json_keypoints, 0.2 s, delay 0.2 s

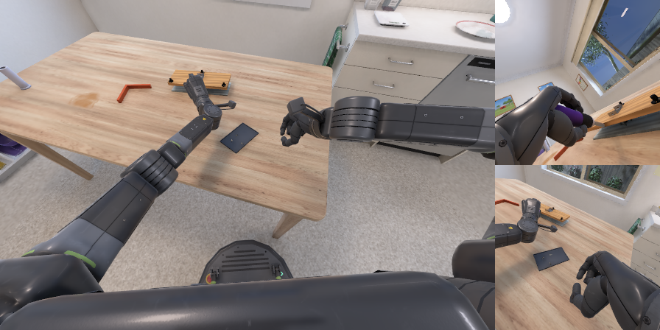R 437 -130 172, 5 38 -93, 100 -8 2, 1, tips 17 35 106, 18 59 107, 7 43 74, -10 40 66, -21 39 60. L 797 179 118, 77 39 -50, -47 -18 -87, 23, tips 15 -25 123, 23 -63 125, 6 -64 125, -10 -43 56, -22 -42 51. Base. Head -3 53. Camera 110 -6 555, 53 -3 -85, -6 -100 0
{"right": {"points": [431.6, -174.9, 283.1, 426.8, -128.9, 171.9, 447.4, -130.6, 172.3], "thumb": [17.4, 35.3, 106.2], "index": [18.3, 58.7, 107.3], "middle": [6.6, 43.3, 74.0], "ring": [-9.9, 40.3, 65.9], "little": [-20.8, 39.2, 59.5]}, "left": {"points": [704.3, 132.1, 177.9, 787.1, 174.9, 99.3, 807.2, 182.8, 136.6], "thumb": [15.3, -25.5, 123.5], "index": [22.9, -63.2, 124.7], "middle": [6.4, -63.9, 125.3], "ring": [-10.2, -43.1, 56.2], "little": [-22.0, -41.8, 50.6]}, "base": [0.0, 0.0, 0.000], "head": [-0.059, 0.922]}

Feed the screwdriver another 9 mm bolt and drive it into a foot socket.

{"right": {"points": [431.6, -174.8, 283.2, 426.8, -128.9, 171.9, 447.5, -130.7, 172.2], "thumb": [17.5, 35.2, 106.2], "index": [18.3, 58.8, 107.3], "middle": [6.6, 43.3, 74.1], "ring": [-9.9, 40.3, 66.0], "little": [-20.7, 39.2, 59.6]}, "left": {"points": [704.1, 132.1, 178.6, 790.6, 176.1, 106.6, 803.5, 181.3, 130.6], "thumb": [17.3, -50.9, 114.7], "index": [22.1, -54.7, 122.5], "middle": [6.0, -55.3, 121.4], "ring": [-10.3, -43.3, 55.9], "little": [-21.6, -41.9, 50.6]}, "base": [0.1, 0.1, 0.000]}
